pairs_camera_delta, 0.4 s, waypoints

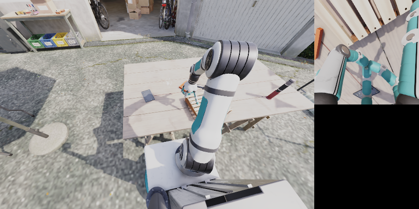R 255 -77 884, -1 58 81, -95 26 -19, 1, tips 0 -8 131, 104 -34 137, 5 6 132, -5 7 132, -97 -32 141. Base. Head -11 55. Camera 1573, 0 -58 -82

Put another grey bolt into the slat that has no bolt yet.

position x=+162 y=+29 z=-22 rotation rx=-0.1 ry=+1.2 rz=+0.9 grip=-1 thumb thumb_x=+0 thumb_y=+1 thumb_z=-1 index index_x=+0 index_y=+0 index_z=+0 middle middle_x=-1 middle_y=+0 middle_z=-1 ring ring_x=+0 ring_y=-1 ring_z=-1 little little_x=+0 little_y=+0 little_z=+0 | base forward=+0 left=+0 turn_left=+0.0
